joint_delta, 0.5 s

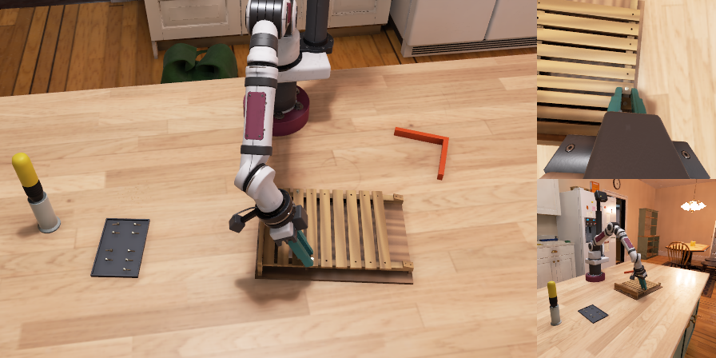R joints 13 53 81 15 61 -130, 486 -7 52, 7 41 -91, 99 -17 0, 16. Camera 1131 -171 995, -67 9 -74, 13 99 0

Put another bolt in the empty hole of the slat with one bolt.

R502480501485521504496
